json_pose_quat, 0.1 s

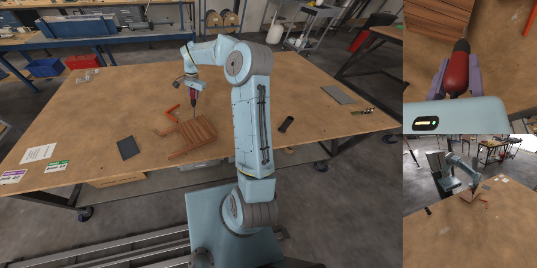R 622 106 232, -6 7 -100, 71 70 1, 30. Base. Camera 13 170 675, 60 -12 -79, -20 -98 0
{"arm": {"position": [0.622, 0.106, 0.232], "rotation": [0.043, -0.384, -0.922, -0.022], "gripper": 0.030}, "base": [0.000, 0.000, 0.000]}

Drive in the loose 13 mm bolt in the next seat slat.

{"arm": {"position": [0.622, 0.106, 0.229], "rotation": [0.043, -0.384, -0.922, -0.021], "gripper": 0.000}}
